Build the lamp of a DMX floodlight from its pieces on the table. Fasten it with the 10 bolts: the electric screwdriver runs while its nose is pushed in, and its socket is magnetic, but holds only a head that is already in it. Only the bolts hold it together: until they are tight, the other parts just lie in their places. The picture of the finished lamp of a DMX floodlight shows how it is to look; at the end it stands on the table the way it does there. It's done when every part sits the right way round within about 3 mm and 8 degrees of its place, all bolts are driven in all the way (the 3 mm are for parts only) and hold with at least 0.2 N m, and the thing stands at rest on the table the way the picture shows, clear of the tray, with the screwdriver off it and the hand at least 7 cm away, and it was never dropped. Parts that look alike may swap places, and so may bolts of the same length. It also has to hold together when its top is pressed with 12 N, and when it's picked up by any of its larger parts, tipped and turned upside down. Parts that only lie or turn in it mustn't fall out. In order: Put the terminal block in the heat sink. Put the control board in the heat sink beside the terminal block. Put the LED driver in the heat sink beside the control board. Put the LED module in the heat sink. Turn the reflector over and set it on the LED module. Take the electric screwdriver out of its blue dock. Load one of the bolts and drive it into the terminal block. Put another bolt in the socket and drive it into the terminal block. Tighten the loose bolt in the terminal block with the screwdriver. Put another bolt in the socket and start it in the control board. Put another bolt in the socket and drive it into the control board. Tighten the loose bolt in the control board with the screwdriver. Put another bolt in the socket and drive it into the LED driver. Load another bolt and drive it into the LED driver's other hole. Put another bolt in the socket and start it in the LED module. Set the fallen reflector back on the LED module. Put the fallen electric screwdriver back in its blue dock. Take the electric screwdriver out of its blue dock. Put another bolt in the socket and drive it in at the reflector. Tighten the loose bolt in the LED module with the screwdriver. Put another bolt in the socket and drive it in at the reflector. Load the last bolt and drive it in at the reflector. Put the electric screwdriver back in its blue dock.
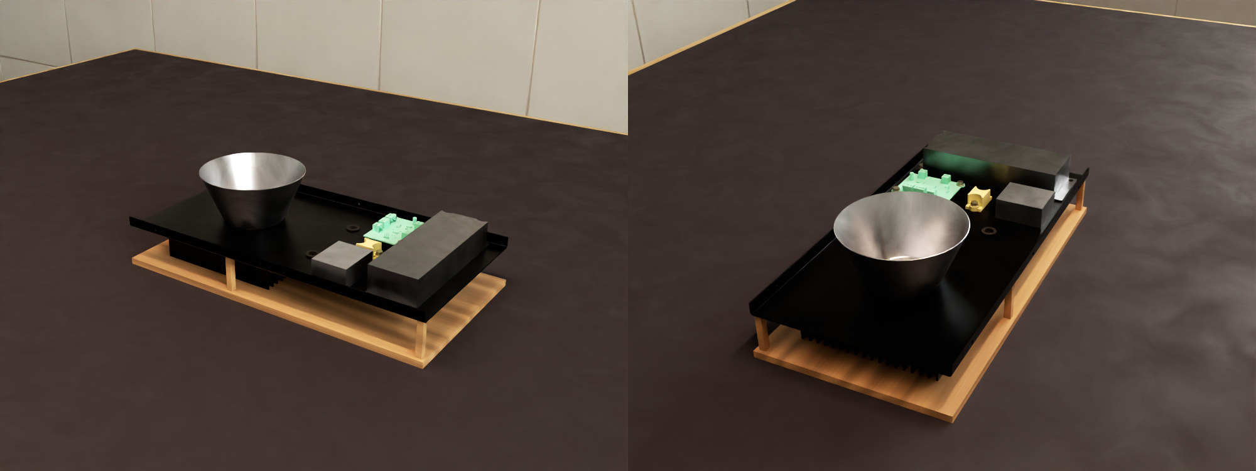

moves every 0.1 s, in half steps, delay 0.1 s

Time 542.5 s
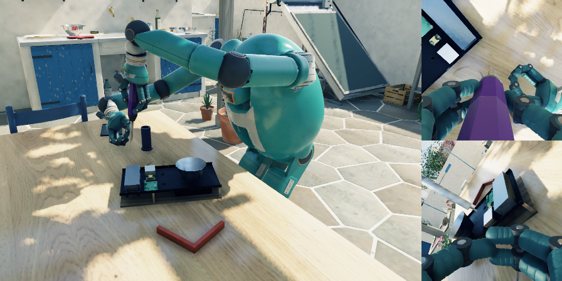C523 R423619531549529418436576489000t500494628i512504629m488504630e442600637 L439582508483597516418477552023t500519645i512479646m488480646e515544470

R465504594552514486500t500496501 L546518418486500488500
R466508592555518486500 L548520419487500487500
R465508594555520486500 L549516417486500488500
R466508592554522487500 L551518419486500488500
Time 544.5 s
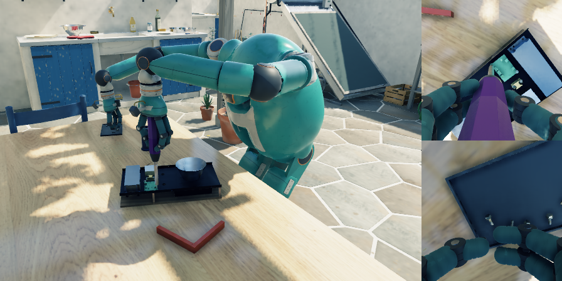C523 R392641610515599497507502600004t500489629i512510630m488510631e437567662 L460598473500600498416501554023t500519645i512479646m488480646e532548457

hold
hold
hold
hold
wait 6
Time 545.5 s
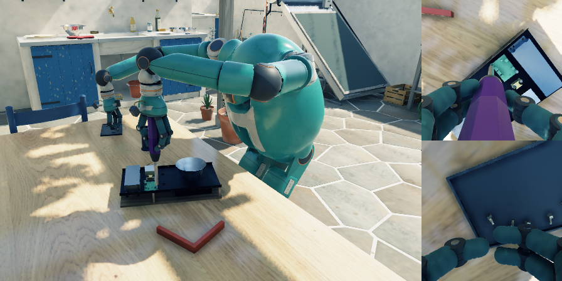C523 R392641610515599497507502600004t500489629i512510630m488510631e437567662 L460598473500600498416501554023t500519645i512479646m488480646e532548457

hold
hold
hold
hold
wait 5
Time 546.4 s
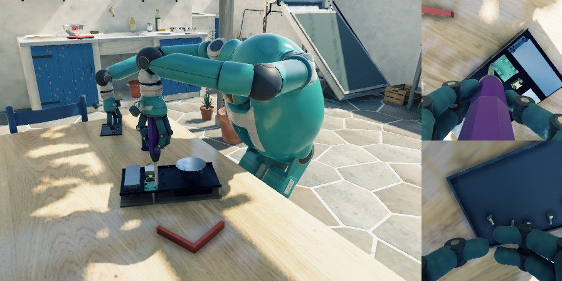C523 R392641610515599497507502600004t500489629i512510630m488510631e437567662 L460598473500600498416501554023t500519645i512479646m488480646e532548457

hold
hold
hold
hold
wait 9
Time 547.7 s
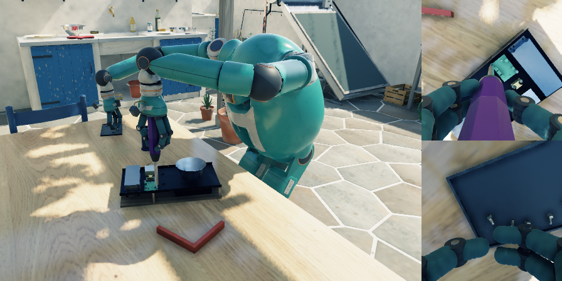C523 R392641610515599497507502600004t500489629i512510630m488510631e437567662 L460598473500600498416501554023t500519645i512479646m488480646e532548457

hold
hold
hold
hold
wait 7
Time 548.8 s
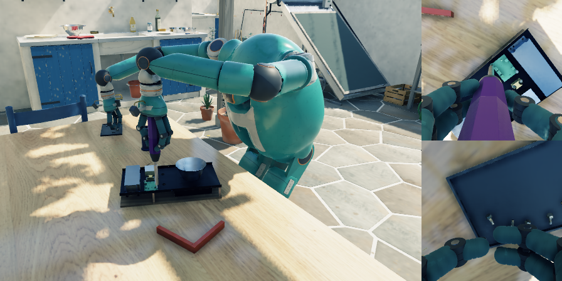C523 R392641610515599497507502600004t500489629i512510630m488510631e437567662 L460598473500600498416501554023t500519645i512479646m488480646e532548457

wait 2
Li500513496
hold
R499502502
R494514501 L499500502
R493526500500498500500 L497502501
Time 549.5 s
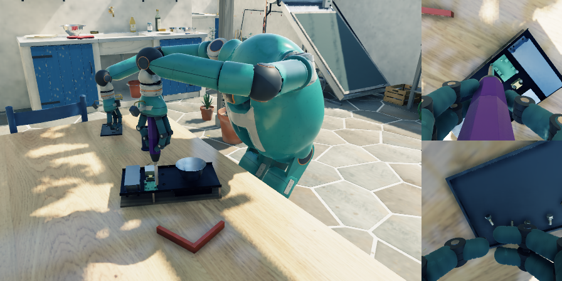C523 R392641610515599497507502600004t500489629i512510630m488510631e437567662 L460598473500600498416501554023t500519645i512479646m488480646e532548457

R496528499 L497504501
R497520501 L498504499
R500510500 L500504500
R500504500t500505500i500495500m500495500 L500504500t500486494
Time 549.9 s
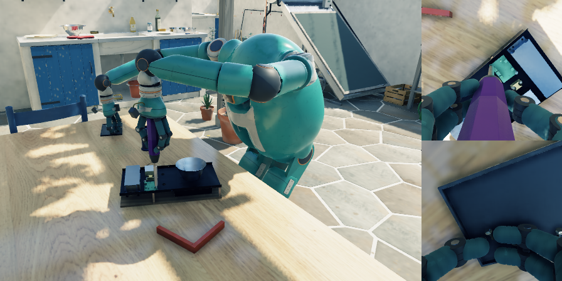C523 R391646610515599497506502600004t500489629i512509630m488510631e437570660 L459599473500600498416501554023t500519645i512479646m488480646e532549457

L500504500
Rt500505500m500495500 L502504501
Rt500501499i500500501m500499499
R500500500t500502498i500499499m500498498 Lt500485494i500514495
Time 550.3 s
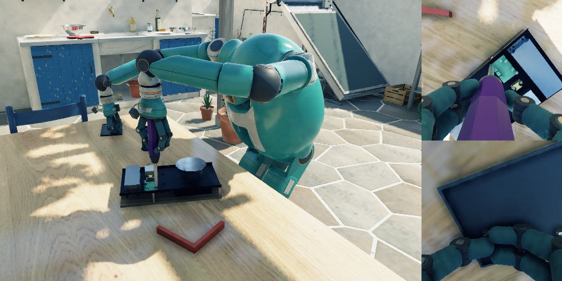C523 R391646610514599497506502600000t500494629i512505630m488505631e437570660 L460599473500600498416501554023t500519645i512479646m488480646e532549457

R500496500t500503498i500498499m500498498
R500490500
R498484499
R499484497
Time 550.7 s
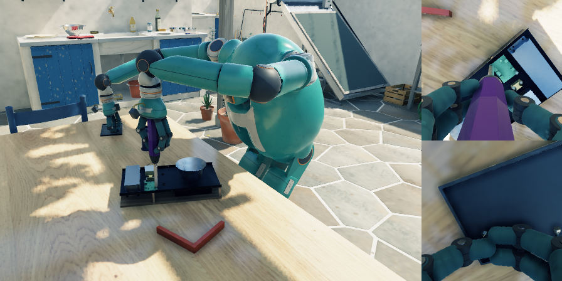C523 R391645610515599497506502600000t500495628i512505629m488505630e437570660 L460600473500600498416501554022t500519645i512479646m488480646e532549457

Lm500511496
hold
hold
hold
Lt500484494i500514495
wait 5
Lm500511497
hold
hold
hold
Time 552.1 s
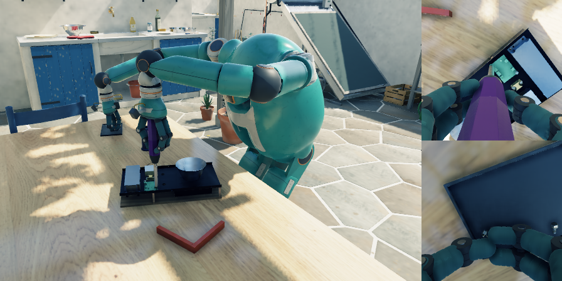C523 R391643610515599497506502600000t500495628i512505630m488505630e437569660 L460600473500600498416501554022t500519645i512479646m488481646e532549457

Lt500485494
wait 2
L500500500
L501496498
L499492497
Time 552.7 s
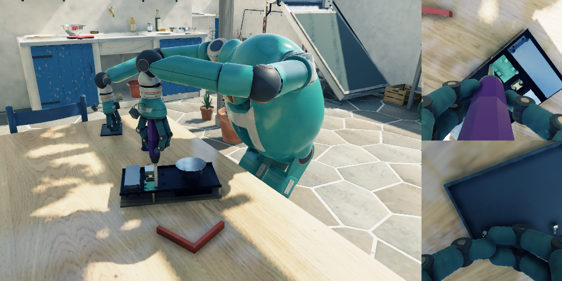C523 R391643610515599497506502600000t500495628i512505630m488505630e437569660 L460599473500600498416501554022t500519645i512479646m488481646e532549457

hold
Lm500510496
L500500500
hold
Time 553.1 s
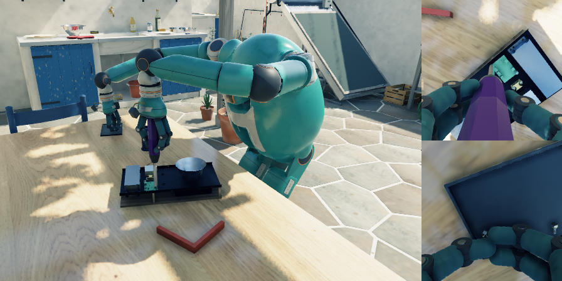C523 R391643610515599497506502600000t500495628i512505630m488505630e437569660 L460599472500600498416501554022t500519645i512479646m488481646e532549457

L500502500
L500502500m500511497
L501504503
R502500501 Lt500484494
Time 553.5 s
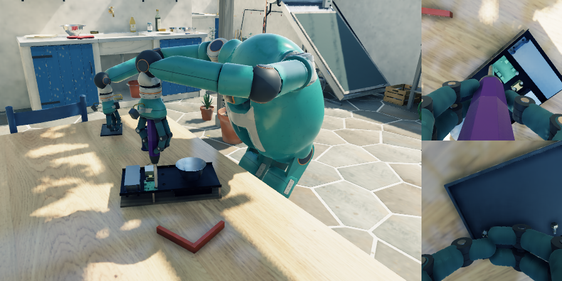C523 R391643610515599497506502600000t500495628i512505630m488505630e437569660 L460600472500600498416501554022t500519645i512479646m488481646e532549457

L500500500
Lt500485494
Lm500510496
Li500513495
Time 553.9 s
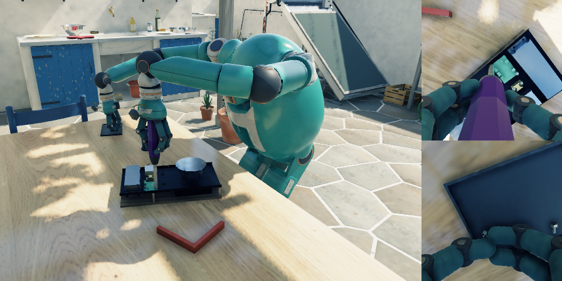C523 R391643610515599497506502600000t500495628i512505630m488505630e437569660 L460600472500600498416501554023t500519645i512479646m488481646e532550457

Li500513496
Lm500510497
hold
hold
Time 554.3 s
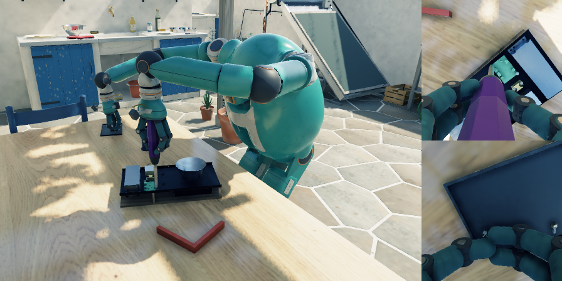C523 R391643610515599497506502600000t500495628i512505630m488505630e437569660 L460600472500600498416501554023t500519645i512479646m488481646e532550457

hold
hold
hold
Lt500486494
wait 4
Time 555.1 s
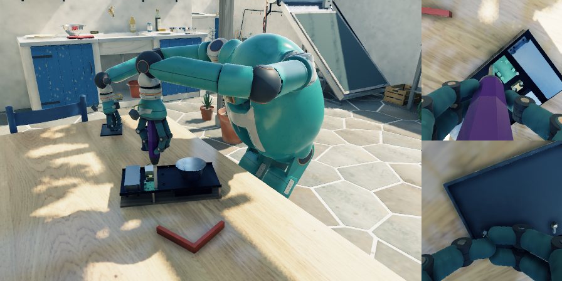C523 R391643610515599497506502600000t500495628i512505630m488505630e437569660 L460600472500600498416501554023t500519645i512479646m488480646e532550457

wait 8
L501498503
L501500503
hold
L500502500
L500504500
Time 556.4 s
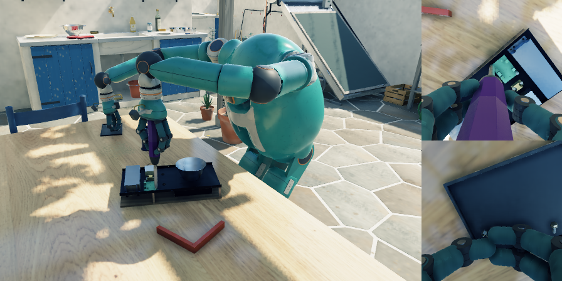C523 R391643610515599497506502600000t500495628i512505630m488505630e437569660 L460600473500600498416501554023t500519645i512479646m488480646e532550457

hold
hold
Li500514495m500511496
L500502500t500485494
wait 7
L500500500
L500496500
L500492500
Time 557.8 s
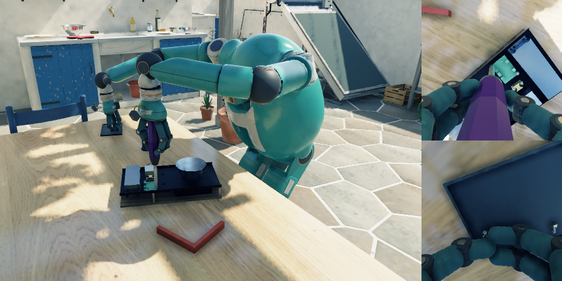C523 R391643610515599497506502600000t500495628i512505630m488505630e437569660 L460601473500600498416501554022t500519645i512479646m488481646e532550457

L500492500
L500494500
L500498500
L500502500
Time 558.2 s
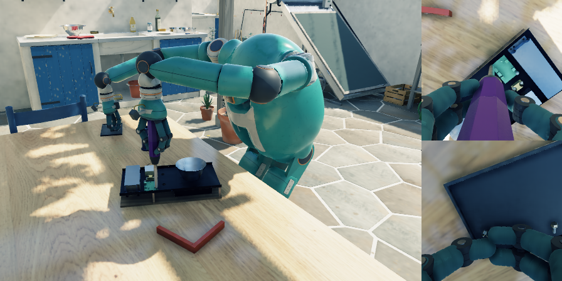C523 R391643610515599497506502600000t500495628i512505630m488505630e437569660 L460600473500600498416501554022t500519645i512479646m488481646e532550457

L500504500
hold
hold
hold
hold
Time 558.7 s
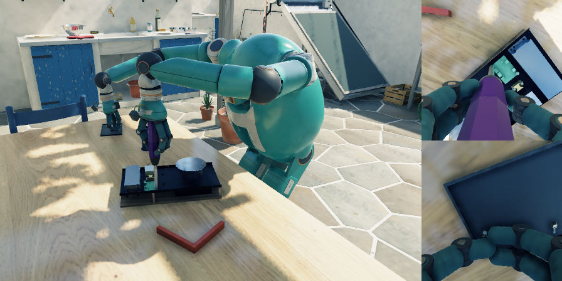C523 R391643610515599497506502600000t500495628i512505630m488505630e437569660 L460601473500600498416501554022t500519645i512479646m488481646e532550457

L500500500
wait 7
L500498500m500511496
L500494500
L500492500
hold
hold
L502500501
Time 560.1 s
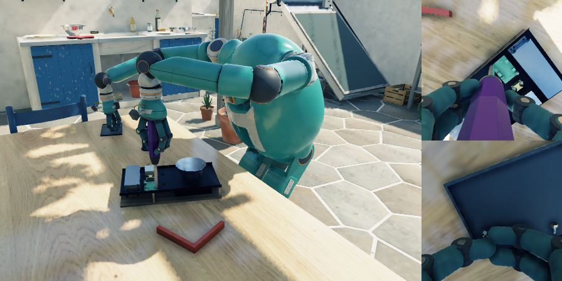C523 R391643610515599497506502600000t500495628i512505630m488505630e437569660 L460600473500600498416501554022t500519645i512479646m488481646e532550457

L500504500
L500504500
L500502500
hold
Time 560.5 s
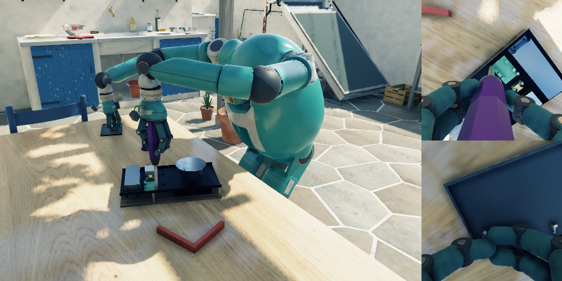C523 R391643610515599497506502600000t500495628i512505630m488505630e437569660 L460601473500600498416501554022t500519645i512479646m488481646e532550457

Li500514495
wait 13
L500504500
L500506500
L500508500
L500508500t500484494
L500508500
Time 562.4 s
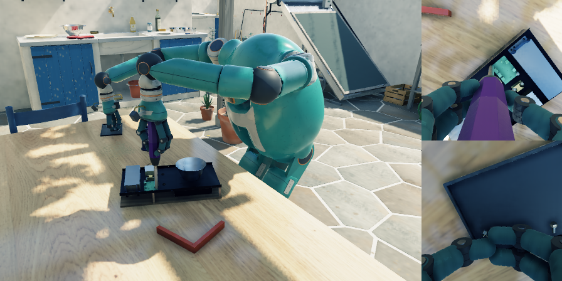C523 R391643610515599497506502600000t500495628i512505630m488505630e437569660 L460601473500600498416501554022t500519645i512479646m488481646e532550457

L501508498
L501510498
hold
hold
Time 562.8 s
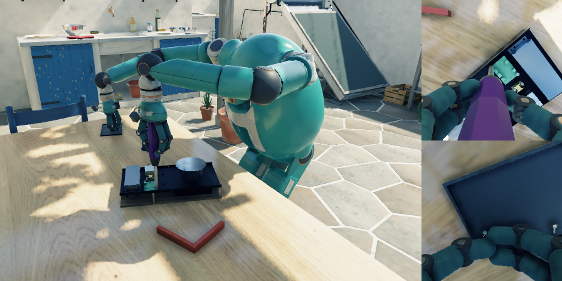C523 R391643610515599497506502600000t500495628i512505630m488505630e437569660 L460602473500600498416501554022t500519645i512479646m488481646e532551457

Li500515495
L502510501m500512496
hold
hold
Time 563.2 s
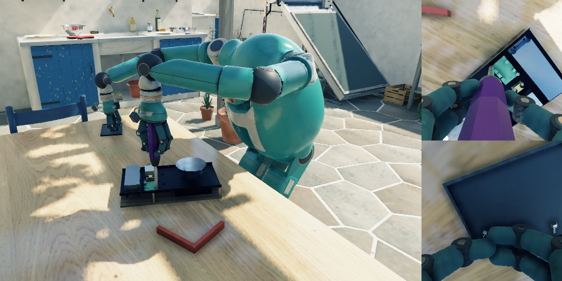C523 R391643610515599497506502600000t500495628i512505630m488505630e437569660 L460602473500600498416501554022t500519645i512479646m488481646e532551457

L501508498
hold
hold
Le500516500
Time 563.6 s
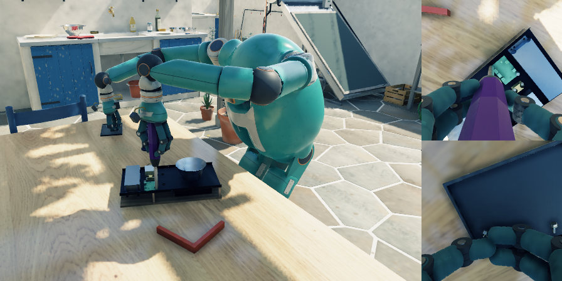C523 R391643610515599497506502600000t500495628i512505630m488505630e437569660 L460602473500600498416501554022t500519645i512479646m488481646e532551457

L501508498
hold
L501502498
L500498500
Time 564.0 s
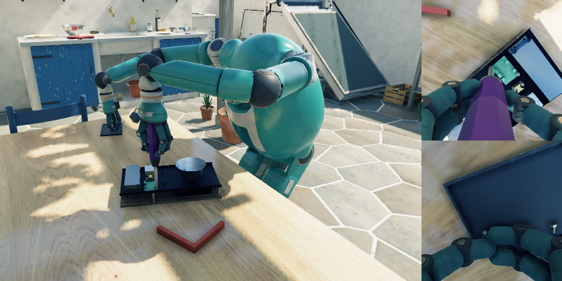C523 R391643610515599497506502600000t500495628i512505630m488505630e437569660 L460602473500600498416501554022t500519645i512479646m488481646e532552457

L500496500
L500496500
Lm500511496
Li500514495
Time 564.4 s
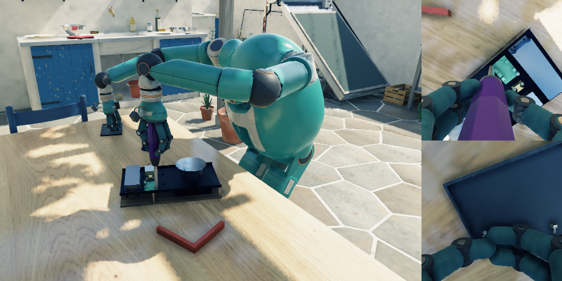C523 R391643610515599497506502600000t500495628i512505630m488505630e437569660 L460602473500600498416501554022t500519645i512480646m488481646e532552457

hold
hold
hold
hold
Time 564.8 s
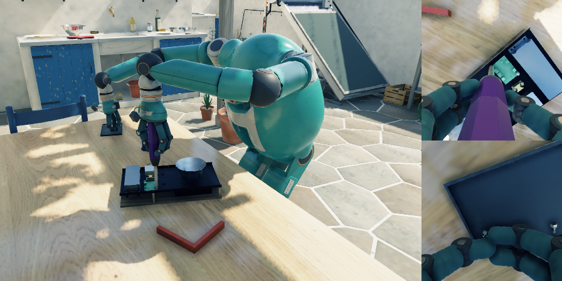C523 R391643610515599497506502600000t500495628i512505630m488505630e437569660 L460602473500600498416501554022t500519645i512479646m488481646e532552457

hold
hold
hold
hold
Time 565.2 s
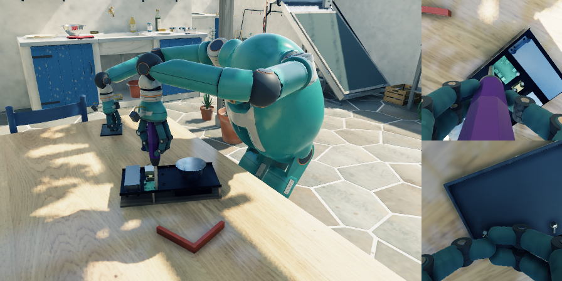C523 R391643610515599497506502600000t500495628i512505630m488505630e437569660 L460602472500600498416501554022t500519645i512479646m488481646e532552457

hold
Lm500511497
hold
hold
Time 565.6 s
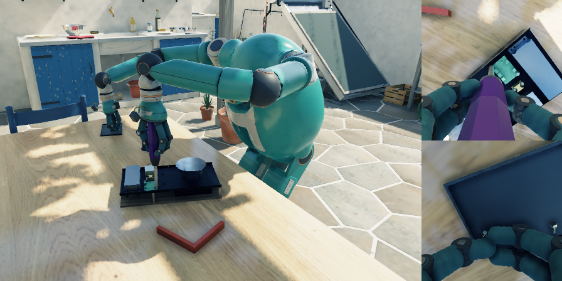C523 R391643610515599497506502600000t500495628i512505630m488505630e437569660 L460602472500600498416501554023t500519645i512479646m488481646e532552457

hold
hold
Lt500485494
hold
Lm500510496
Li500513495
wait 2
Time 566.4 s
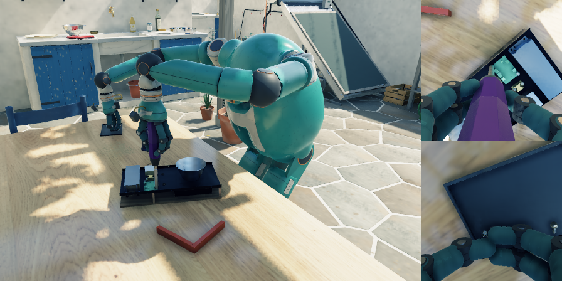C523 R391643610515599497506502600000t500495628i512505630m488505630e437569660 L460602473500600498416501554023t500520645i512479646m488481646e532552457

Lt500484494m500511497
Li500514496
Li500514495
Lm500511496
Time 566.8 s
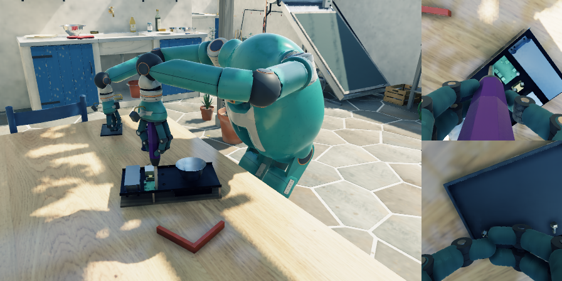C523 R391643610515599497506502600000t500495628i512505630m488505630e437569660 L460602473500600498416501554023t500519645i512479646m488481646e532552457

Lt500485494
hold
hold
Li500513495
Lm500510496
hold
hold
hold
Li500514495m500511496
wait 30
Lt500484494
hold
hold
hold
hold
hold
Lm500511497
L500500500
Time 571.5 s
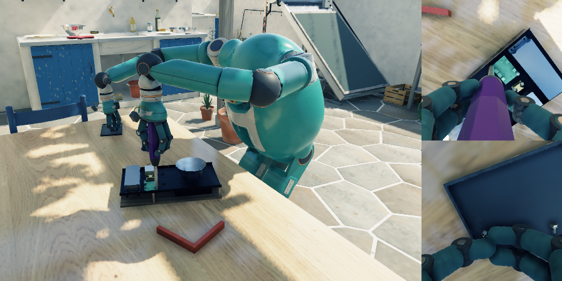C523 R391643610515599497506502600000t500495628i512505630m488505630e437569660 L460602473500600498416501554023t500519645i512479646m488481646e532552457

L500504500
L500510500t500485494
L501512498
Li500513496
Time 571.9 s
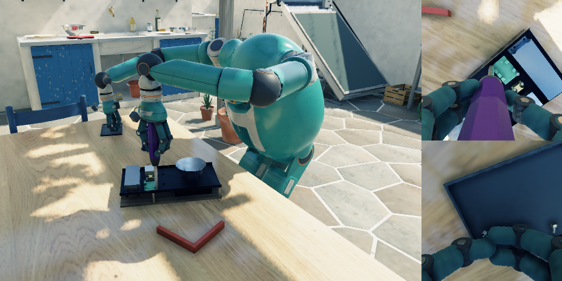C523 R391643610515599497506502600000t500495628i512505630m488505630e437569660 L460602473500600498416501554022t500519645i512479646m488481646e532552457

hold
L502510501
hold
hold
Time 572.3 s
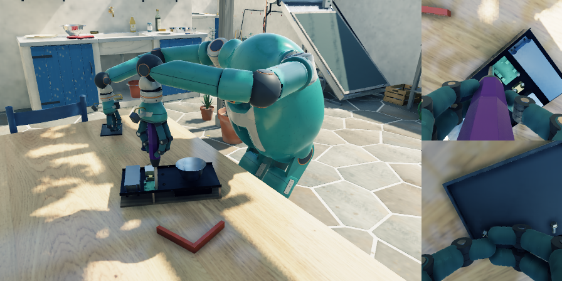C523 R391643610515599497506502600000t500495628i512505630m488505630e437569660 L460602473500600498416501554022t500519645i512479646m488481646e532552457

hold
L501510498
hold
hold
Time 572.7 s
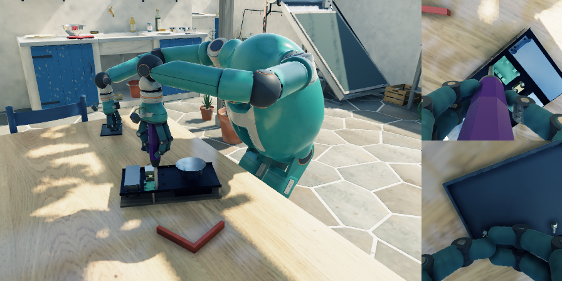C523 R391643610515599497506502600000t500495628i512505630m488505630e437569660 L460603473500600498416501554022t500519645i512479646m488481646e532553457

hold
hold
hold
hold
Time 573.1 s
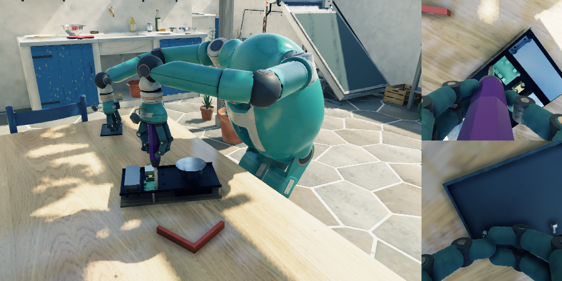C523 R391643610515599497506502600000t500495628i512505630m488505630e437569660 L460603473500600498416501554022t500519645i512479646m488481646e532553457

Le498514499
Re499492502 L500510500
R498492499
R498478499
